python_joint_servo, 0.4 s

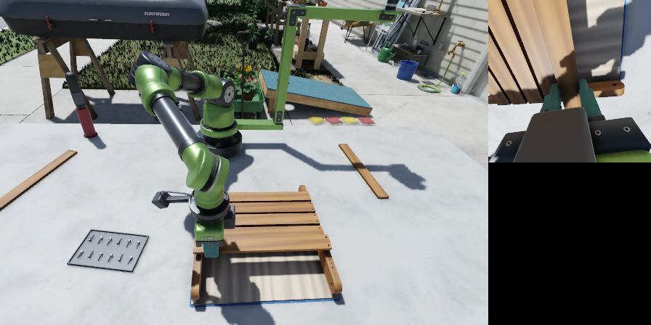R joints 36 63 67 76 -84 101 -92, 487 -11 77, -14 0 -99, 99 0 -14, 32. Camera 838 10 551, -80 8 -60, 7 100 5
arm.servo_j([0.630, 1.096, 1.167, 1.323, -1.474, 1.765, -1.599])
arm.gripper.move(0.032)

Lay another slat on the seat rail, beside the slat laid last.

arm.servo_j([0.627, 1.103, 1.165, 1.323, -1.473, 1.756, -1.592])
arm.gripper.move(0.000)
